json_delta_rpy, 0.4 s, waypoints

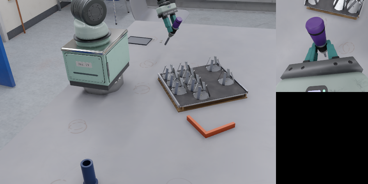R 252 346 167, 39 -23 -89, -51 -86 0, 33. Camera 714 -1230 812, -34 78 -52, 93 36 -7

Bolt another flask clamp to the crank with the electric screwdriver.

{"arm": {"position": {"x": 46.0, "y": -155.8, "z": 49.3}, "rotation": {"roll": -9.5, "pitch": -15.0, "yaw": -22.0}, "grip": 0.00}}
